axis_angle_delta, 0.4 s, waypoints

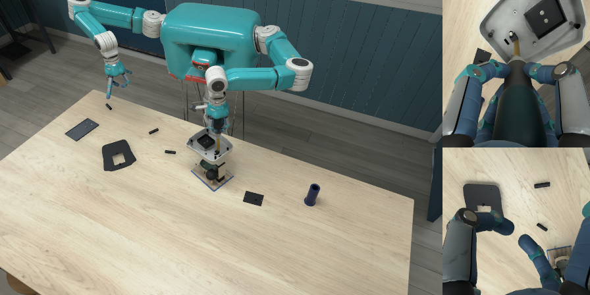R 327 -330 300, 0 0 -100, 0 100 0, 12, tips 0 -12 111, 96 0 109, 0 13 112, -95 0 109. L 470 176 316, -2 0 -100, -34 -94 1, 22, tips 0 20 122, 17 0 122, 0 -16 123, -18 0 123. Base. Camera 1230 432 1079, -64 -21 -74, -30 96 -1

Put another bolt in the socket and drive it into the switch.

right position: 0.0 0.0 0.0; gripper: 1.2; thumb: 0.0 0.0 0.0; index: 0.0 0.0 0.0; middle: 0.0 0.0 0.0; ring: -0.1 0.0 -0.1
left position: 0.0 0.0 0.2; gripper: 0.8; thumb: 0.2 -2.3 -1.4; index: -3.1 0.2 -2.1; middle: 0.8 3.3 -2.5; ring: 2.8 0.2 -1.8
base: 0.0 0.0 0.0
